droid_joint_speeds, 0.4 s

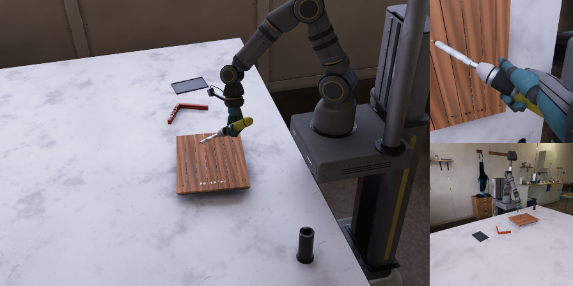R joints 37 16 20 125 23 47 113, 411 -17 885, 54 60 -59, -64 -16 -75, 0, tips 57 80 65, 18 26 64, 4 24 53. Torso joints 531. Base. Camera 614 1220 1802, -10 -80 -59, -98 17 -6

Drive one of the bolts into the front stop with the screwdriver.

[-0.26, -0.08, 0.19, -0.02, 0.16, 0.26, 0.62, 1.00, 0.000, 0.000, 0.000, 0.000, 0.000, 0.000, 0.000, 0.000, 0.000, 0.000, 0.000, 0.000, 0.000]
